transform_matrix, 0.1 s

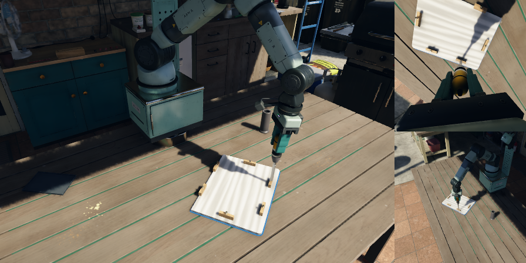R 485 141 175, -4 -7 -100, -89 46 0, 32. Camera 930 -479 697, -69 47 -55, 56 83 1
matrix: -0.462 -0.886 -0.038 0.485 -0.883 0.464 -0.070 0.141 0.080 0.001 -0.997 0.175; gripper: 0.032

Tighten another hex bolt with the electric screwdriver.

matrix: -0.466 -0.884 -0.038 0.489 -0.881 0.468 -0.069 0.136 0.078 0.001 -0.997 0.192; gripper: 0.001
